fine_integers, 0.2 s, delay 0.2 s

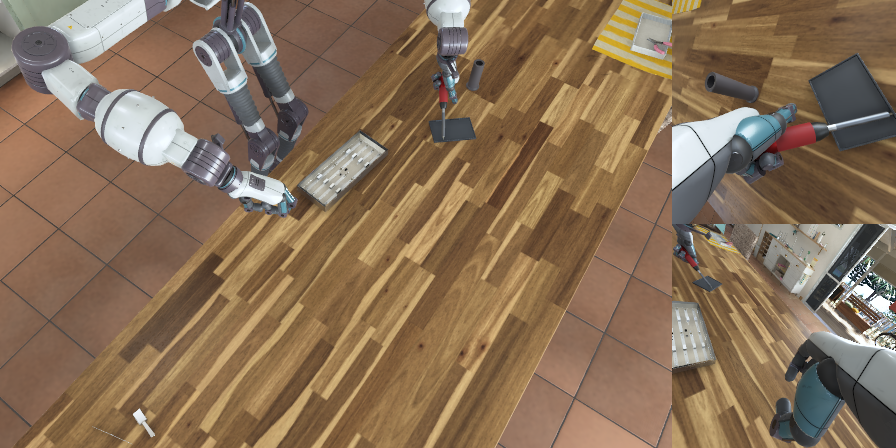R 559 -581 284, 0 0 -100, 86 51 0, 17, tips 25 32 133, 26 85 135, 9 55 93. L 592 227 63, -49 -32 -81, -38 -76 53, 0, tips 85 -117 98, 31 -41 84, 7 -42 71. Base. Camera 1125 -1093 1469, -30 42 -86, 82 58 0
55857,-58123,28352,15588,27235,28,1729,2454,3201,13301,2578,8465,13484,874,5475,9260,59227,22681,6328,25147,-7096,-5588,0,8502,-11715,9769,3126,-4122,8421,703,-4240,7051,0,0,0

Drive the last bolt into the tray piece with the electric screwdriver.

55812,-58118,28367,15586,27234,27,1727,2453,3181,13303,2577,8477,13491,875,5392,9291,58782,23478,7862,25160,-7117,-5538,0,8292,-11731,9886,3169,-4226,7916,683,-4702,6983,-10,-4,1
